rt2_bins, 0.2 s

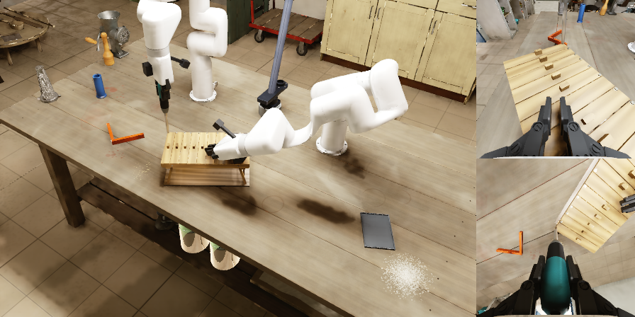R 477 -166 299, 0 0 -100, 41 91 0, 31. L 486 53 140, 5 -87 -49, -100 -6 0, 12. Camera 1419 793 1126, -63 -42 -65, -56 83 0

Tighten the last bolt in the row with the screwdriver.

0 128 129 126 128 128 128 254 128 128 128 128 128 128 220
